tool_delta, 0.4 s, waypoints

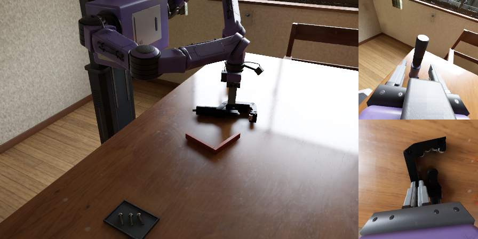R 194 549 1020, 0 100 -1, -17 -1 -99, 7. L 252 446 1471, 12 40 91, 99 0 -13, 59. Camera 600, -1 53 85, 100 1 0

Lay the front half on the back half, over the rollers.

R500502503501499500493 L500500500
